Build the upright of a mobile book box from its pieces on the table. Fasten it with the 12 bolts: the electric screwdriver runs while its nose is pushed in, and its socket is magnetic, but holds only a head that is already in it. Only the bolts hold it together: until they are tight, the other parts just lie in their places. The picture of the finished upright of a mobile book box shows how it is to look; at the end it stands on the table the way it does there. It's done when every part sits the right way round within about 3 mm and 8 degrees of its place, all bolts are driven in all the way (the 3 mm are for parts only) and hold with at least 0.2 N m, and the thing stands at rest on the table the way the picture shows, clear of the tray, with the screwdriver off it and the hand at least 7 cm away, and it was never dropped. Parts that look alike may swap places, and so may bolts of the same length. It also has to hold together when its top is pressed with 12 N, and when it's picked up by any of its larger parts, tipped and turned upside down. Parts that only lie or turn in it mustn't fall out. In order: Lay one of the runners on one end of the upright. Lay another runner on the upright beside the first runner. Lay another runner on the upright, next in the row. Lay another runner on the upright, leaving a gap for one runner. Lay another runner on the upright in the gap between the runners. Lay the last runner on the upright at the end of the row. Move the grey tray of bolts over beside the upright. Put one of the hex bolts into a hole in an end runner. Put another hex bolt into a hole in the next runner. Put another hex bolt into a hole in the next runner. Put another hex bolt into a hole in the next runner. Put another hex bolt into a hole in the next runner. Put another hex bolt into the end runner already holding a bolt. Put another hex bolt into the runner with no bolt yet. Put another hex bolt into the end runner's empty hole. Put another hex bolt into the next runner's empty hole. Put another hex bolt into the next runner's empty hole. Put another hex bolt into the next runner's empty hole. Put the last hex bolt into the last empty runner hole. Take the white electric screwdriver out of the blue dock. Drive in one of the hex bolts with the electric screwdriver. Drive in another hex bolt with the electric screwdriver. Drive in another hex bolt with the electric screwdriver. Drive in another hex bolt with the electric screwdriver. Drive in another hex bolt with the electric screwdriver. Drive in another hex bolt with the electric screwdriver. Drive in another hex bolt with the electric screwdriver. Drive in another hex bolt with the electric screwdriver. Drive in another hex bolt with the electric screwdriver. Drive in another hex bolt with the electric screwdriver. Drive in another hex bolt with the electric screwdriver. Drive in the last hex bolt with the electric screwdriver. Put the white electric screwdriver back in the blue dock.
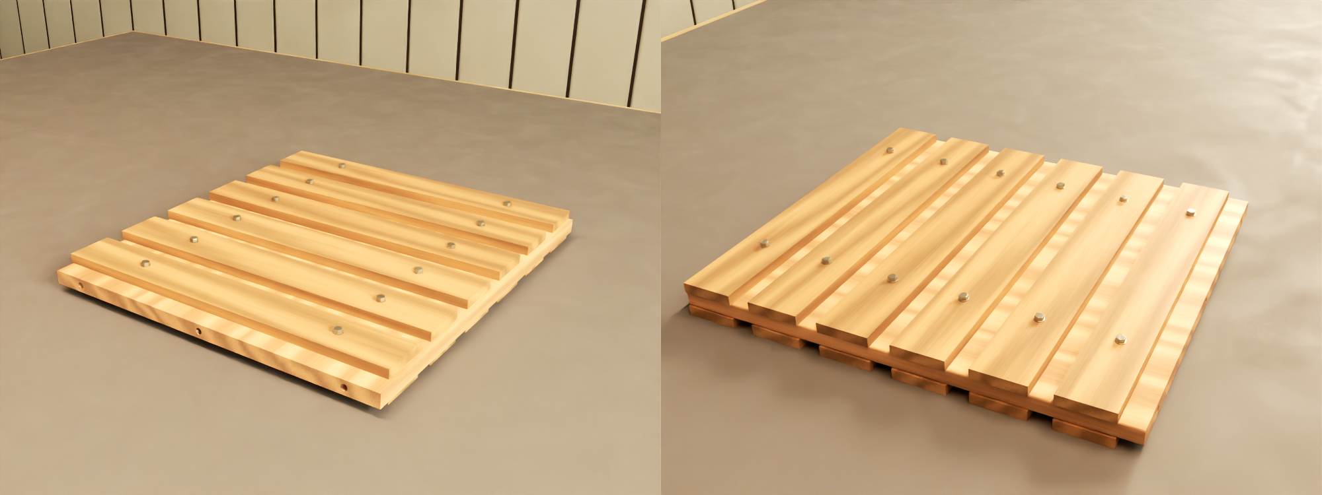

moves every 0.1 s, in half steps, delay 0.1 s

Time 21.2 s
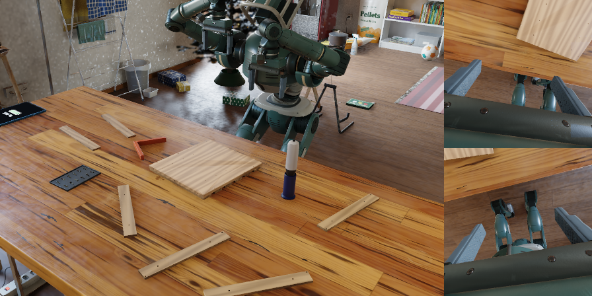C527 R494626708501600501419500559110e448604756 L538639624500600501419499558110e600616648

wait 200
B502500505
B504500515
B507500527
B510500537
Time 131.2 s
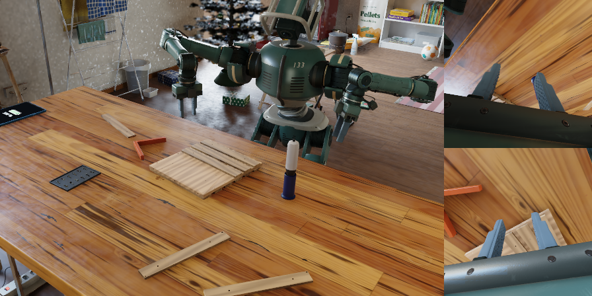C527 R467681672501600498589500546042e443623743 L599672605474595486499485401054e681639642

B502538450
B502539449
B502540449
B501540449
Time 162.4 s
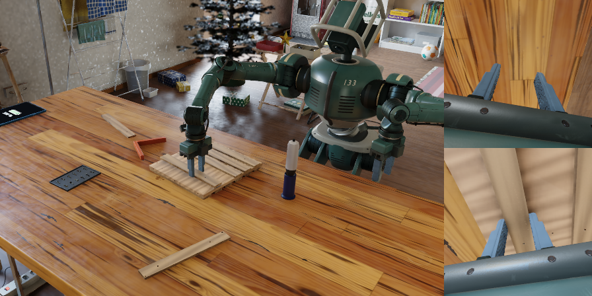C527 R479704595502600500568499573035e499631665 L623680556500600501577500564054e698632568

R502506500
R500504500
R500504500
R500504500
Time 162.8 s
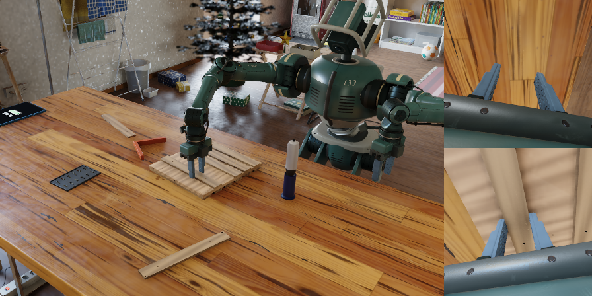C527 R479706595503600500568499573035e499632665 L623680556500600501577500564054e698632568

R500504500
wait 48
R500504498500500500514
R500504498500500500507
R500502500
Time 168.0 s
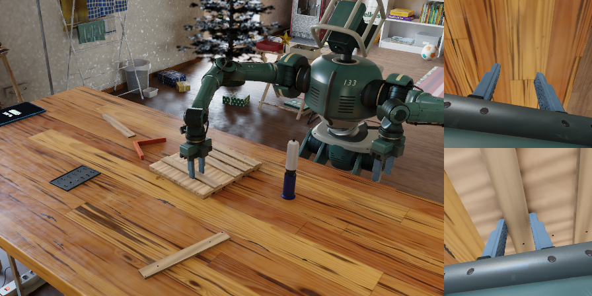C527 R479706595503600499568499573038e499632665 L623680556500600501577500564054e698632568

hold
R500496500
R500482500
R500464500
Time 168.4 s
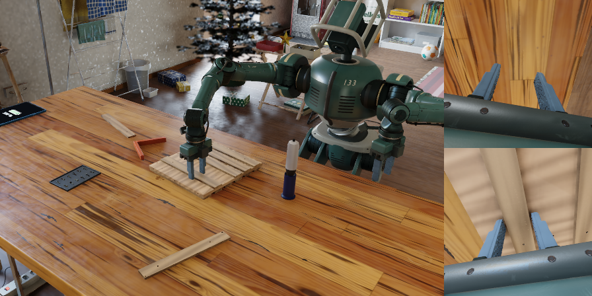C527 R479706595503600499568499573042e499632665 L623680556500600501577500564054e698632568

R500446500
R500440498
R500448498
R502464500
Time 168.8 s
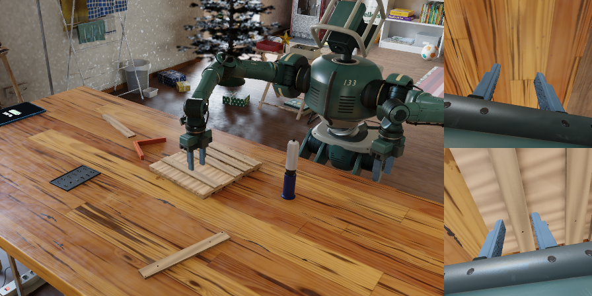C527 R479696595503600499568499573042e500627666 L623680556500600501577500564054e698632568

R500482500
hold
R500500500
hold
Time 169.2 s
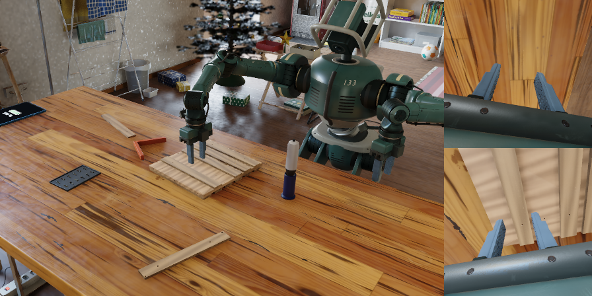C527 R479691595503600499568499573042e500625666 L623680556500600501577500564054e698632568

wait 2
B500500502
B499499509
B498497519
B496494530
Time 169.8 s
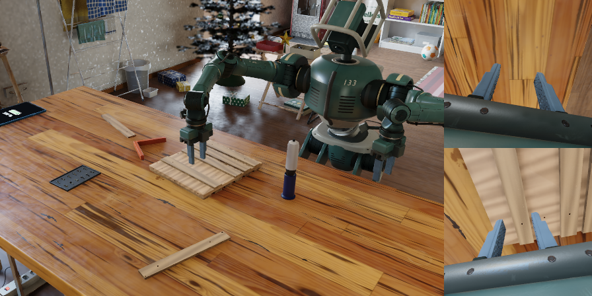C527 R480691594503600499567499574042e500625665 L625680556500600501576500565054e699632569

B495492540
B494491549
B494490558
B493489565
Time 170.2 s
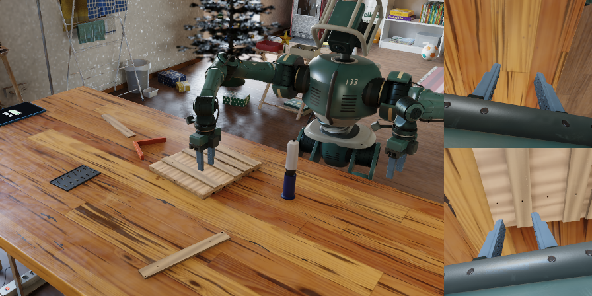C527 R489691582503600500558499581042e501625655 L637680561500600501568500573054e709632582

B492488570
B492487574
B492486578
B492486579
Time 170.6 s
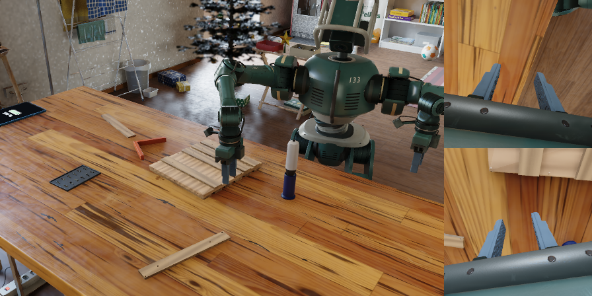C527 R510691562503600500540499592042e506625636 L659680572499600501551500586054e725632608

B491486579
B491486577
B492487574
B493488570
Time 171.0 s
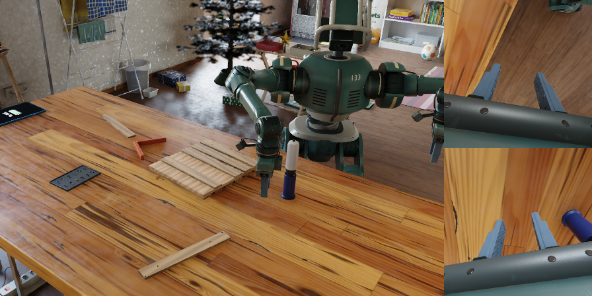C527 R538691546503600501517498599042e516625616 L680680591499600500529500596054e735632642

B493489564
B493490556
B494491548
B496493539
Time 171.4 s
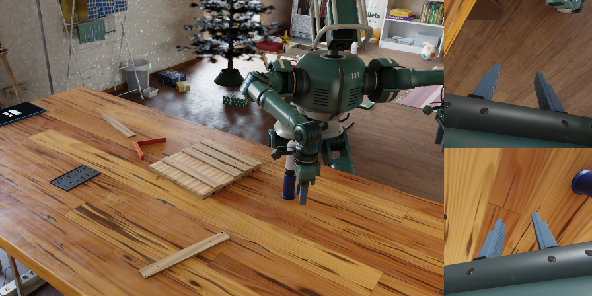C527 R563691538502600502497499600042e528625603 L693680610499600500510500600054e738632670

B497495529
B498497519
hold
hold
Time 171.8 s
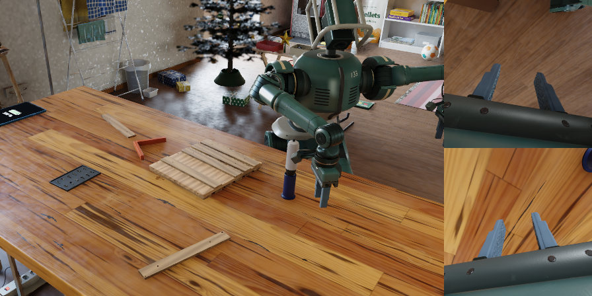C527 R575691535502600502488499599042e534625597 L698680620499600500500500600054e737632684

hold
hold
hold
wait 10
R494500498498506502514
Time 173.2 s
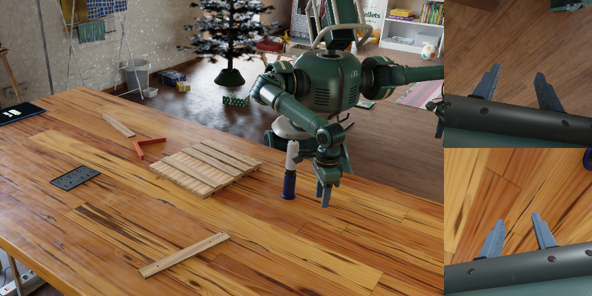C527 R575691535502600502488499599042e534625597 L698680620499600500500500600054e737632684

R480502493496518504500
R464502488494532508500
R451504486492546510500
R441506481487556511500e476504505
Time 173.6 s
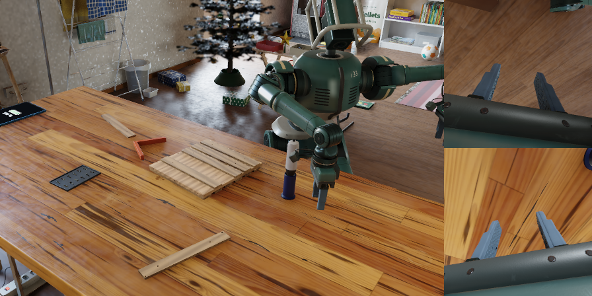C527 R571691534499600499501501600056e533625597 L698680620499600500500500600054e737632684

R435506479483560511500
R433506479481560511500e472508507
R433504481482560509500
R435504481480560507500
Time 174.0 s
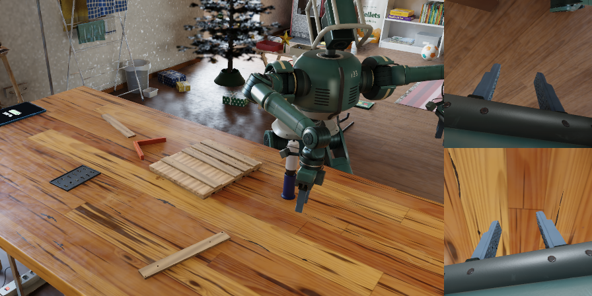C527 R557692529489599490542514589056e527625599 L698680620499600500500500600054e737632684

R437502479478558507500e474510507
R437502479476558505500
R435506479474558505500
R437504479472556503500e478510507
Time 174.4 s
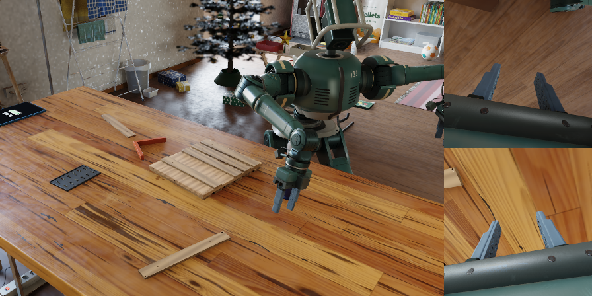C527 R543693525478596482575529559056e521627600 L698680620499600500500500600054e737631684

R435504479472556501500
R433504479470556501500e478516507
R433504481468556501500
R433506481466554499500
